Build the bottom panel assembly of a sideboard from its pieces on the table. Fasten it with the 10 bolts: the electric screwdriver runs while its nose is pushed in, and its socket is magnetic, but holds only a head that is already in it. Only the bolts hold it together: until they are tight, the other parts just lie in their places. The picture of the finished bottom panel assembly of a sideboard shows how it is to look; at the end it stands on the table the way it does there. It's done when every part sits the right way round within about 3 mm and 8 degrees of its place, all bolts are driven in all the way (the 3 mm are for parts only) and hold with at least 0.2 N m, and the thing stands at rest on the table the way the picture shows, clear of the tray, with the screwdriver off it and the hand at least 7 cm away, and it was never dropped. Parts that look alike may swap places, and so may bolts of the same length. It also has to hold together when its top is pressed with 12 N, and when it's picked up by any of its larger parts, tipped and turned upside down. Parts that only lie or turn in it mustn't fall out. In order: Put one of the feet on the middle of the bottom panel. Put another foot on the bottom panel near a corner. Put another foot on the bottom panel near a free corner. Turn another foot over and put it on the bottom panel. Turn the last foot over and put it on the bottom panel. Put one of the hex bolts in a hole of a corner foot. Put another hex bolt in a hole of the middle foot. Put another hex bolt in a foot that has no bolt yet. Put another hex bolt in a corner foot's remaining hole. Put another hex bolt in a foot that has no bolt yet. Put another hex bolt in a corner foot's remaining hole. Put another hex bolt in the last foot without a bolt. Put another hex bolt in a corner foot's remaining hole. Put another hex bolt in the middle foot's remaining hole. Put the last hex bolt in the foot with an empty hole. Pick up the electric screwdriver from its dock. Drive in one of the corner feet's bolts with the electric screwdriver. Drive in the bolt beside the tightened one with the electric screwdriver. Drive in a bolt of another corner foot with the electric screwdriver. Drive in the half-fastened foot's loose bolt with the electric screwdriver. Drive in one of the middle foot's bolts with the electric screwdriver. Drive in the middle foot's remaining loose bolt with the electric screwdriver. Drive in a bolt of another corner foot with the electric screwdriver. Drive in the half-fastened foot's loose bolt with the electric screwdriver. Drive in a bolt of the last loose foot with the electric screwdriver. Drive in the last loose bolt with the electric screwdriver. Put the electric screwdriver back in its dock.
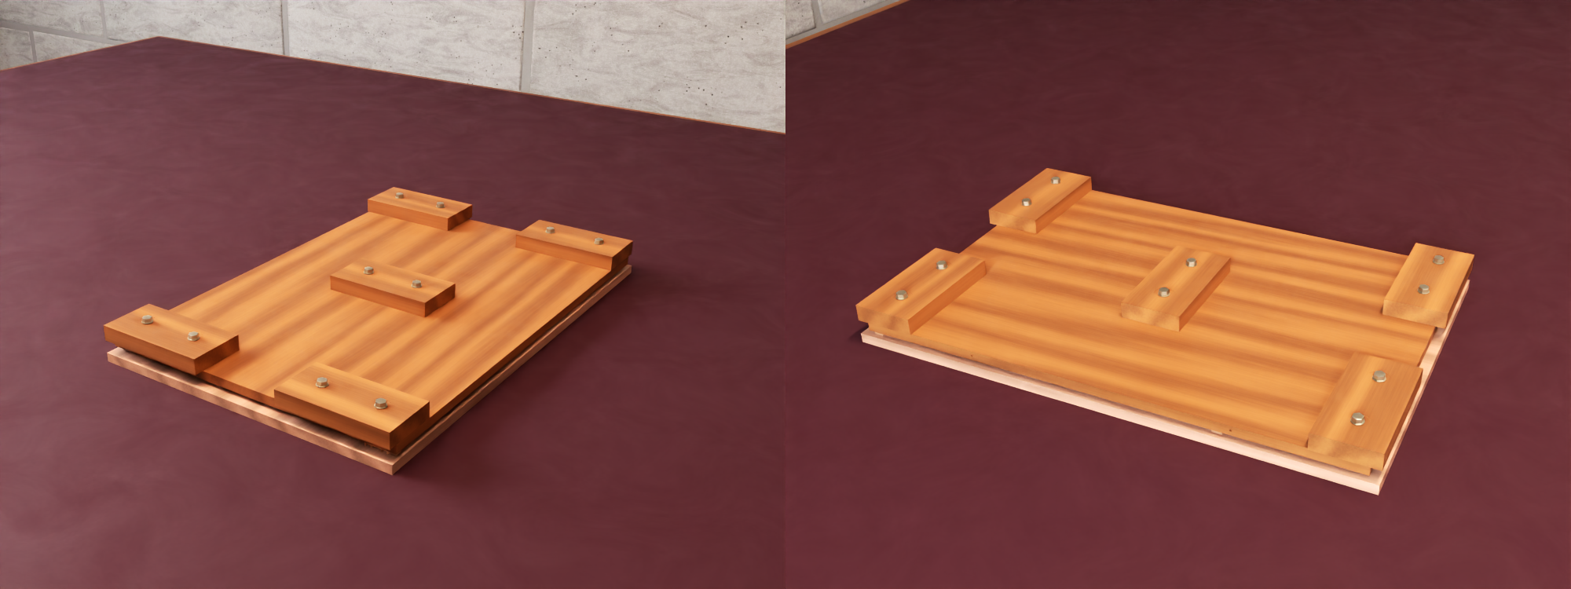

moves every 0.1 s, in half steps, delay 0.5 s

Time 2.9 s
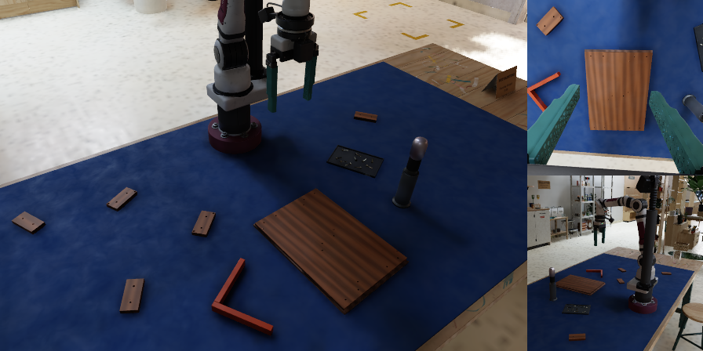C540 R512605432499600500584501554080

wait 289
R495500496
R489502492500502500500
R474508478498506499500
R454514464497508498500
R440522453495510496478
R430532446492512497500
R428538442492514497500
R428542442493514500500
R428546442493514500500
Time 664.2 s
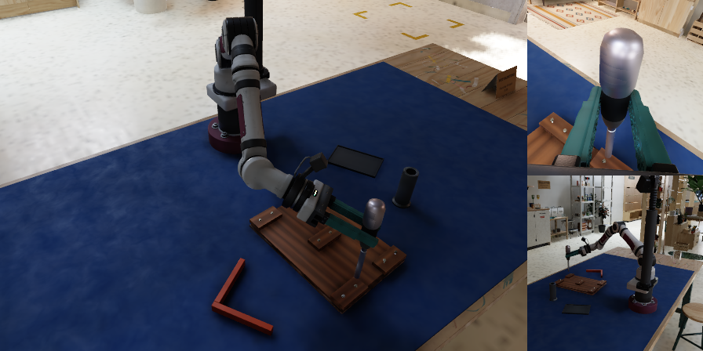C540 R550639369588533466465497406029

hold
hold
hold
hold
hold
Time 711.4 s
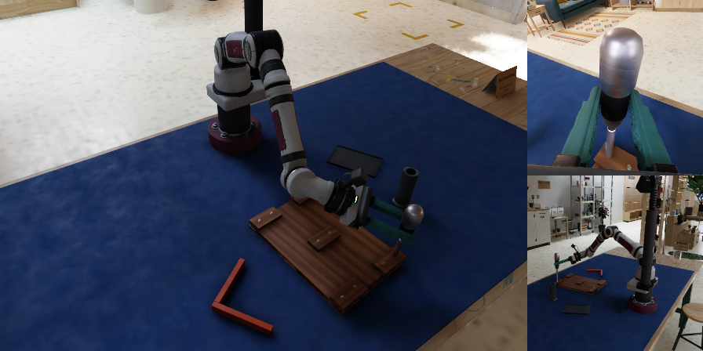C540 R573649380592531476467530411029

R494456508481500506500
R494456515473500510500
R496466519469500512500
R496478519468500514500
R494492518468500514500
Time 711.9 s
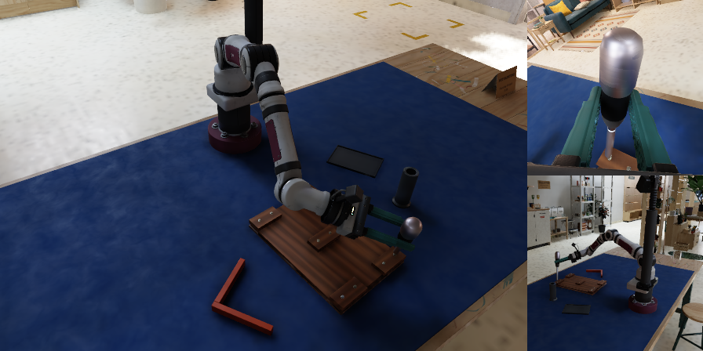C540 R571646375593529479468543416029

R494502518471500513500
R495508514478498509500
R498508509486498505500
R499506504493500502500
R499502502497500500500
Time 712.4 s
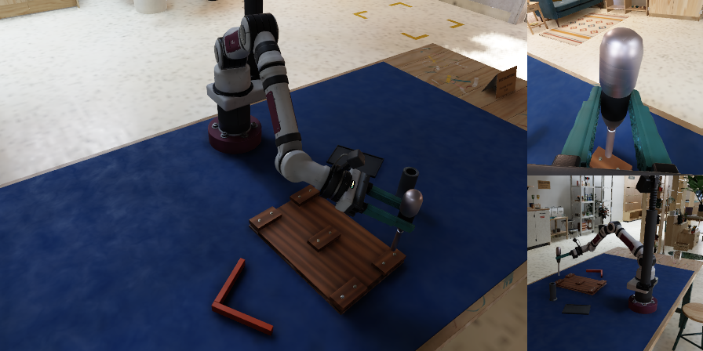C540 R569638379590532470464517408029

hold
hold
hold
hold
hold
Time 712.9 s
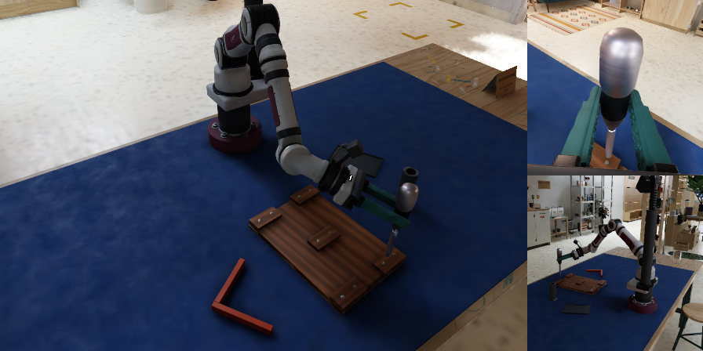C540 R568640382588533466464501407029

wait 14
R500500500
R500510500
R499520502
R500526503
R500528503
R500522503
R499512502
R499506502
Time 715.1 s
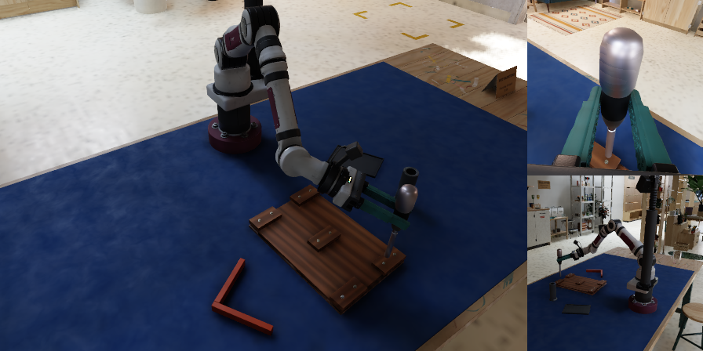C540 R568641382588533466464501407029

R500504500
hold
R500502500
R500504500
R500506500
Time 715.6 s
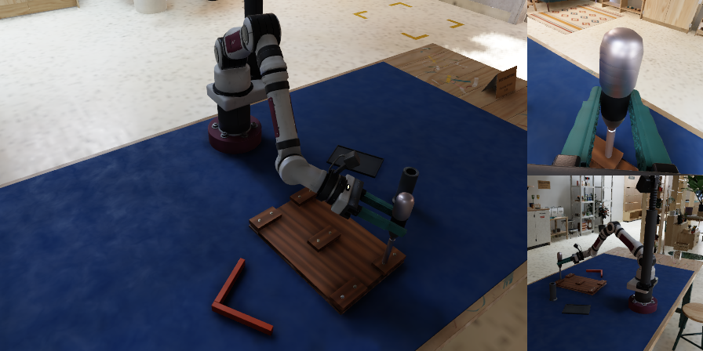C540 R568647382588533466464501407029

hold
R500506500
hold
R500508500
hold
